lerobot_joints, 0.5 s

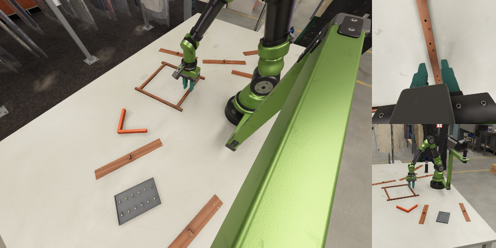R joints -13 17 -5 132 -7 36 79, 300 44 37, 0 0 -100, -99 -12 0, 28. Camera 19 448 528, 28 -38 -88, -80 -59 0
{"j1.pos": -13.0, "j2.pos": 16.9, "j3.pos": -5.0, "j4.pos": 131.6, "j5.pos": -6.5, "j6.pos": 36.3, "j7.pos": 78.9, "grip.pos": 30}

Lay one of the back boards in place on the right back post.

{"j1.pos": -24.1, "j2.pos": 15.4, "j3.pos": 0.2, "j4.pos": 125.6, "j5.pos": -12.3, "j6.pos": 45.5, "j7.pos": 83.1, "grip.pos": 23}
